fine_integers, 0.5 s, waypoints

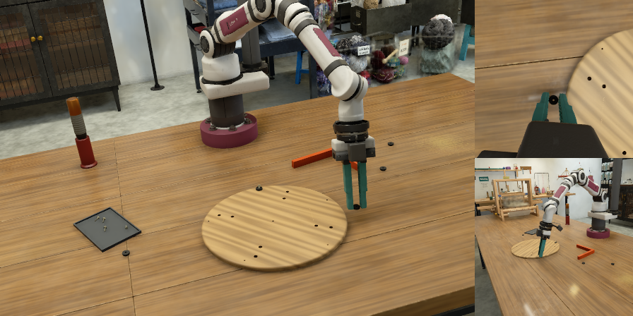R 543 144 39, 25 -6 -97, -21 -98 1, 16. Camera 1395 -280 634, -88 19 -45, 25 96 -10
54339,14375,3904,30679,-3177,3934,1551

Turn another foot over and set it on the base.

61145,6885,5404,30833,-2025,4090,1287
